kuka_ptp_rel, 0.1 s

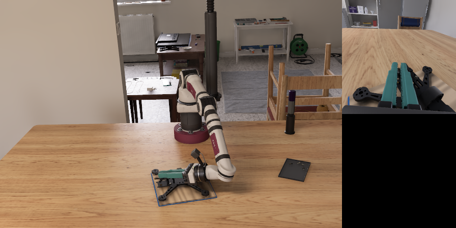R joints -15 88 41 -111 133 -91, 456 -90 67, -25 -95 -19, -97 26 -2, 6. Camera 1703 94 830, -92 -10 -38, -9 99 -6

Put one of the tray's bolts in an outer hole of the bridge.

PTP_REL {A1 0.00, A2 0.22, A3 -0.25, A4 -0.03, A5 0.03, A6 -0.05}
GRIP(0.0)
